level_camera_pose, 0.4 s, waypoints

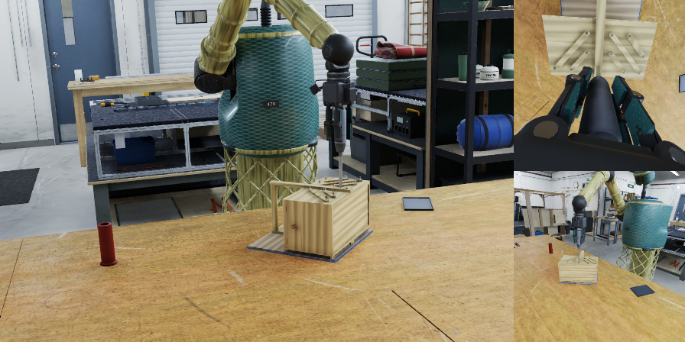R 218 301 1727, 0 100 0, 70 0 71, 33. Base. Camera 626, -1 22 97, 100 5 0
R554575682500600500570500571033 B500500500

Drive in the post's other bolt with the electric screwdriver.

R554576682500600500570500571023
